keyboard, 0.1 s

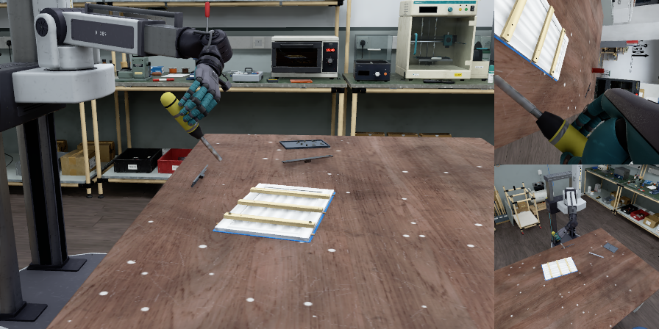R -141 222 1250, -65 68 -34, 51 5 -86, 28, tips 15 27 121, 20 71 123, 5 69 123, -12 69 119, -28 65 108. Base. Camera 1165, 0 26 97, 100 0 0

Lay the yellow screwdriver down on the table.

> d5 f4 w8 i1 q3 l1 x15
